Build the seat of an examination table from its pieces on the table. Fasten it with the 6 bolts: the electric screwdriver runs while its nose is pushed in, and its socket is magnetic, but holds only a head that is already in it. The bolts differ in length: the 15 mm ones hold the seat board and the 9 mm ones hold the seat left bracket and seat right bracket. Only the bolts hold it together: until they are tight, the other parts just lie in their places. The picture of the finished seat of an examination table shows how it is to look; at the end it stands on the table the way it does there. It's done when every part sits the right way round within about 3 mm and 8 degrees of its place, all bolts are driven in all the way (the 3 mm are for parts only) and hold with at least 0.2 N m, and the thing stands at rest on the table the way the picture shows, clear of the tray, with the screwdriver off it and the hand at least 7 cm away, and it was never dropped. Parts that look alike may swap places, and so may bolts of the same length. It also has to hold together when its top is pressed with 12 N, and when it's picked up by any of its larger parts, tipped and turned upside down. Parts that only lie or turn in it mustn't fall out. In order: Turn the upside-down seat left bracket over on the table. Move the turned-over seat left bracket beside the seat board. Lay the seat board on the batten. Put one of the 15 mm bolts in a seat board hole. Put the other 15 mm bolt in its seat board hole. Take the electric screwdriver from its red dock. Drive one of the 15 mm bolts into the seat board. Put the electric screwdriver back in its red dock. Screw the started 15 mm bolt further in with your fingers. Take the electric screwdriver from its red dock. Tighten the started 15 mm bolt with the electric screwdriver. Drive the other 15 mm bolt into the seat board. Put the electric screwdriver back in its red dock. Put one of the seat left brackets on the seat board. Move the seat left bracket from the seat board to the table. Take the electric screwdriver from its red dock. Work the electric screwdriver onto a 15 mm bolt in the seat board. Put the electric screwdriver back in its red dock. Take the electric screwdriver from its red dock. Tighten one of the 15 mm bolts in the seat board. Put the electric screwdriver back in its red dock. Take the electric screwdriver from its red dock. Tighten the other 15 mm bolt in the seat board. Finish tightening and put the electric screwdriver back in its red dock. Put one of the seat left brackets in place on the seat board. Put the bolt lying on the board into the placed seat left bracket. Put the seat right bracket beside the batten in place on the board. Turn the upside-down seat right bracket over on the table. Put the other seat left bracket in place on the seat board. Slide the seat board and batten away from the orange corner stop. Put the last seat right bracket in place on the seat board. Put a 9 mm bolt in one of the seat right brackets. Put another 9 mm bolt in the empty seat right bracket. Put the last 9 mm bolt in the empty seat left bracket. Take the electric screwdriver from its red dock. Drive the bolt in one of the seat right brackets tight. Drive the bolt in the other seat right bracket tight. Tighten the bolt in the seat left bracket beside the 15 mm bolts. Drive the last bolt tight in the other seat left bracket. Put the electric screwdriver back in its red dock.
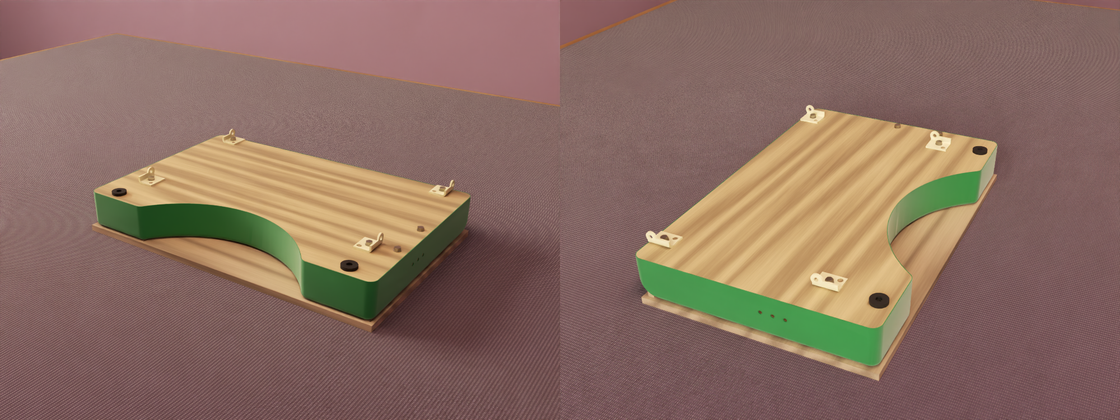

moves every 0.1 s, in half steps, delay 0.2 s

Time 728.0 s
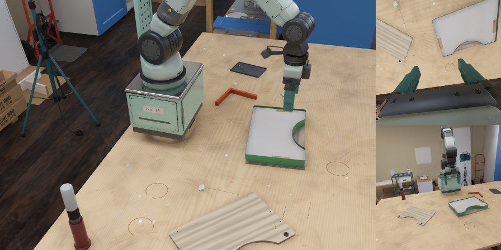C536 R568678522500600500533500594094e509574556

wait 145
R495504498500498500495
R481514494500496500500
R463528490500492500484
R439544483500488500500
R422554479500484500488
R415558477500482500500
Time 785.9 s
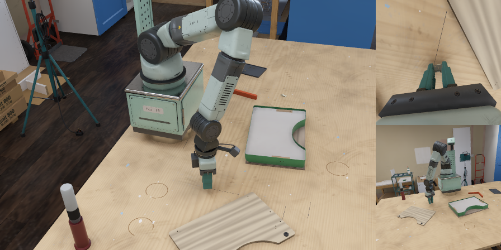C536 R507739497500600500511500401020e528608527

R591484445500480500500
R588484448500482500500
R589482445498480501500
R588482444498480501500e529534517
R589482445500480500500
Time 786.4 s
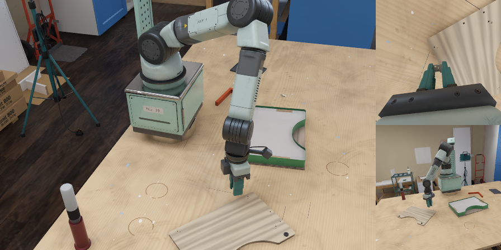C536 R529735483499600500528500404020e537613535

R588484448499480498500
R587486446499480498500
R585488447499482498500
R578492451500484500500
R563500461500486500500
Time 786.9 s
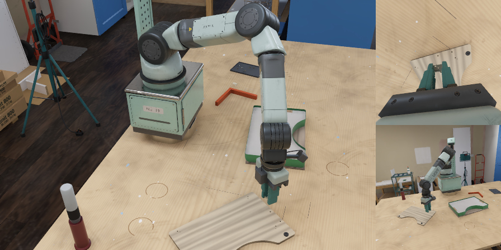C536 R552730469500600500545500411020e542623534

R538512476
R519516489499496498500
R507512495
hold
hold
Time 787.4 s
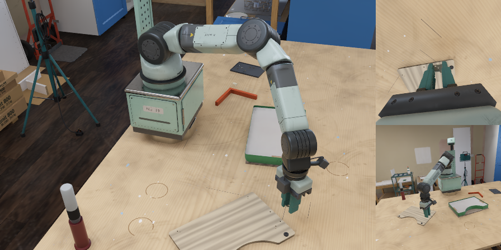C536 R561732463500600500551500414020e542631530

hold
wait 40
R503508501
R504522501
R504538501e508532497
R504550501
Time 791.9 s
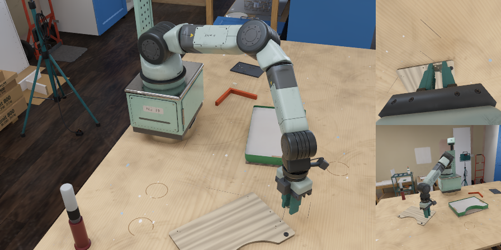C536 R562734463500600500551500414020e542632530

R505550502
R502538499
R502526499
R502516499
R503512501
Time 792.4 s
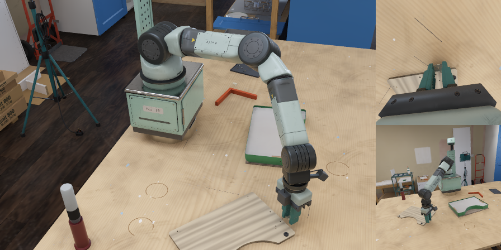C536 R562745463500600500551500414020e543641528

R500510500
R500508500
R498504501
R498504501
R500504500
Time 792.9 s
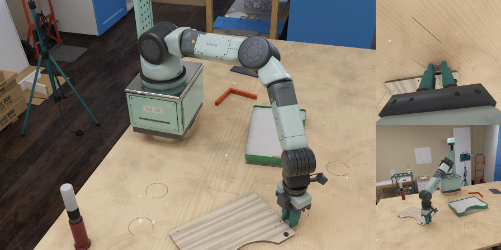C536 R562747463500600500551500414020e543642528

R500504500
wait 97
R501504502500498500514
R501504502500498500507
hold
hold
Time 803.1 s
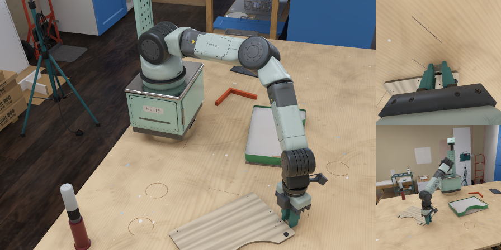C536 R562748463500600500552500414020e543643528

hold
R499490498
R501470497
R499452490500482500500
R495450479500458500503
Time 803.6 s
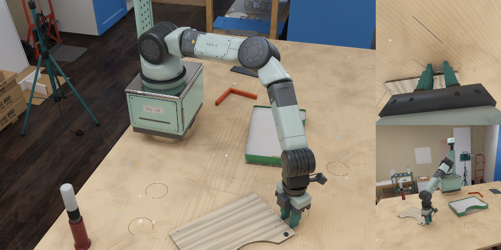C536 R562746464500600500552500414027e543641528

R489456468500440500500
R486466467500430500505
R487474469500430500500
R484476467500430500500
R489476468500432500500e479494478
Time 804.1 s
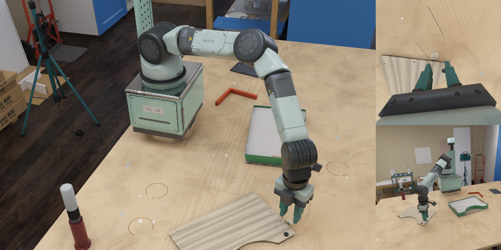C536 R560736457500600500583500445032e538634523

R490478472500440500500
R493494481500456500500
R496510489500474500500
R498516494500488500500
hold
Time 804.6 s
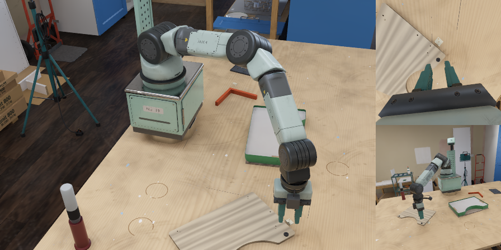C536 R558731451500600500600500491032e534634518

hold
hold
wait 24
R500506500
R498518501
R497532499
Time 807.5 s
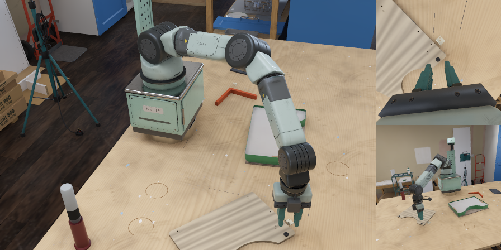C536 R558733450500600499600500495032e534635518

R497540499
R497540499
R499530498
R499522498
R500516500
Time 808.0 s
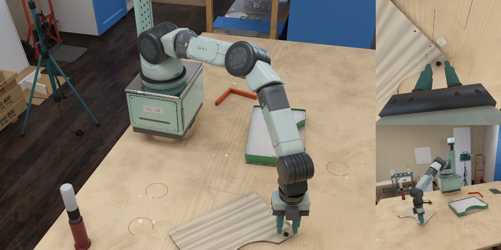C536 R557742450500600500600500495032e533641516

R499514503
R500508500
R500506500
hold
R501504502
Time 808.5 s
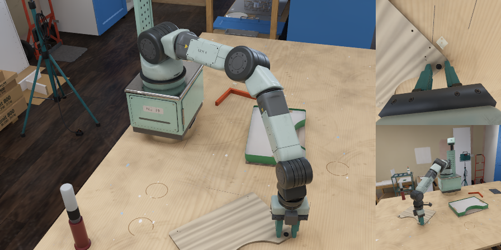C536 R557745450500600500600500495032e533644515

R501504502
R500504500500500500468
hold
hold
hold
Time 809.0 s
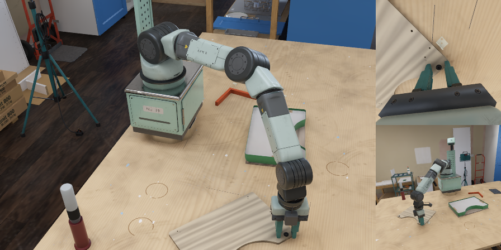C536 R557745450500600499600500495017e533644515

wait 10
R500500500
R501488502492500496500
R501476502487500492500
R511470502487500492500
R525476500490500495500
R538486499495500498500
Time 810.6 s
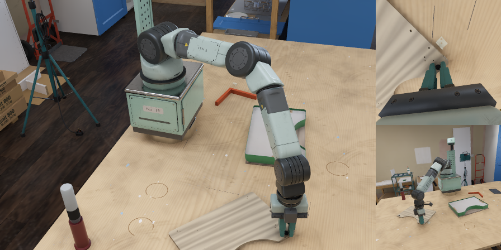C536 R557743450504600493600496495013e534637518

R542494498
R542500498
R541502496504500499500
R528510496513500502500
R511514496520500503500
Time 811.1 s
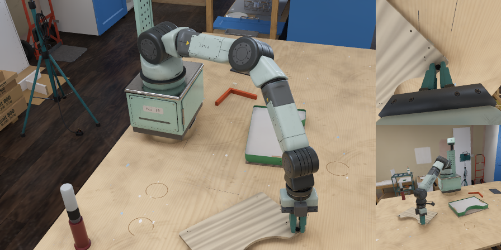C536 R567740450505599491600494495013e536641519

R501512497516500503500
R500504500
R501500502502500499500
hold
hold
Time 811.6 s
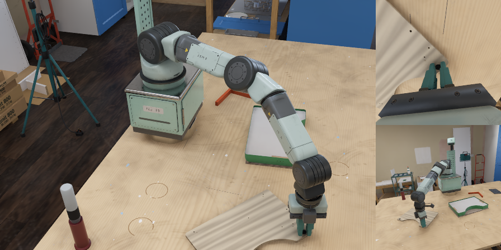C536 R569742450503600501600497495013e533650514

hold
hold
hold
hold
hold
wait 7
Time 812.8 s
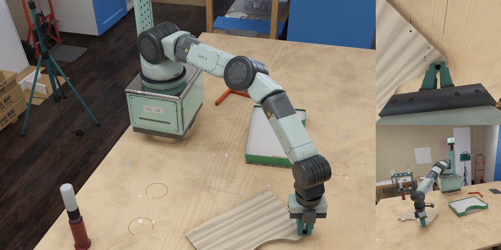C536 R569742450504600502600497495013e533650514

hold
hold
hold
hold
hold
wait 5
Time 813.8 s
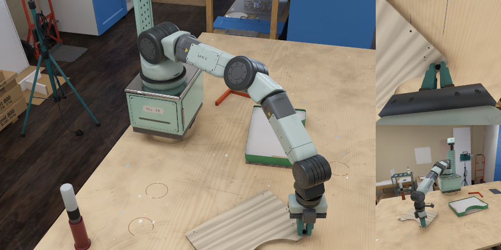C536 R569742450504600502600497495013e533650514

hold
hold
hold
hold
hold
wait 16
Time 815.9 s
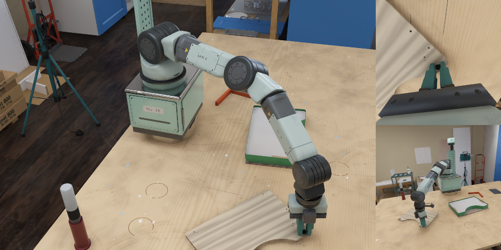C536 R569742450504600502600497495013e533650514

hold
R500502500500500500515
R500502500500500500512
hold
hold
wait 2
